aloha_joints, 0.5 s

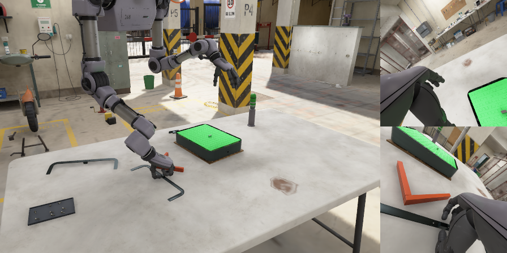R joints -6 3 70 44 -48 -77, 334 -201 1, 1 1 -100, 62 78 1, 11, tips 15 28 108, 22 65 110, 5 44 74, -11 40 66, -27 38 60. L joints -14 7 130 11 -74 -4, 400 270 320, 8 -2 -100, -98 17 -9, 96, tips 15 13 122, 26 -106 124, 5 -106 125, -16 -106 122, -40 -102 103. Torso joints 676. Base. Camera 950 -1031 641, -47 80 -37, 87 50 -1
[-0.244, 0.126, 2.278, 0.198, -1.300, -0.076, 1.00, 0.015, 0.013, 0.122, 0.026, -0.106, 0.124, 0.005, -0.106, 0.125, -0.016, -0.106, 0.122, -0.040, -0.102, 0.103, -0.108, 0.052, 1.230, 0.775, -0.830, -1.339, 0.12, 0.015, 0.028, 0.108, 0.022, 0.065, 0.110, 0.005, 0.044, 0.074, -0.011, 0.040, 0.066, -0.027, 0.038, 0.060, 0.676, 0.000, 0.000, 0.000]

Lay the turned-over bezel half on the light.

[-0.244, 0.127, 2.278, 0.199, -1.300, -0.076, 1.00, 0.015, 0.013, 0.122, 0.026, -0.106, 0.124, 0.005, -0.106, 0.125, -0.016, -0.106, 0.122, -0.039, -0.102, 0.104, -0.101, 0.052, 1.214, 0.782, -0.823, -1.350, 0.12, 0.015, 0.028, 0.108, 0.022, 0.065, 0.109, 0.005, 0.044, 0.075, -0.011, 0.040, 0.067, -0.027, 0.038, 0.060, 0.676, 0.000, 0.000, 0.000]
